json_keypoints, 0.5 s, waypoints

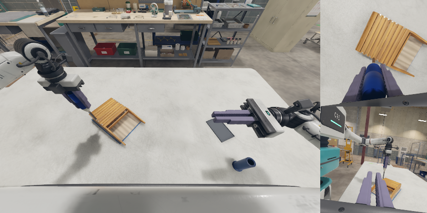R 340 -192 304, 0 100 0, 100 0 0, 10. L 471 377 202, 0 0 -100, 0 -100 0, 37. Base. Head 0 52. Camera 146 0 610, 62 0 -79, 0 -100 0
{"right": {"points": [339.6, -312.2, 304.4, 324.9, -192.2, 304.1, 354.7, -192.2, 304.0]}, "left": {"points": [471.0, 377.4, 322.1, 470.7, 348.5, 202.2, 470.9, 405.2, 201.9]}, "base": [0.0, 0.0, 0.000], "head": [0.001, 0.907]}

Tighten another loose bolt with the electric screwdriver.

{"right": {"points": [339.0, -312.4, 304.7, 324.4, -192.4, 304.3, 354.3, -192.5, 304.2]}, "left": {"points": [470.7, 377.6, 320.0, 470.7, 367.1, 200.1, 470.7, 387.1, 200.0]}, "base": [-0.1, 0.0, 0.000], "head": [0.003, 0.909]}
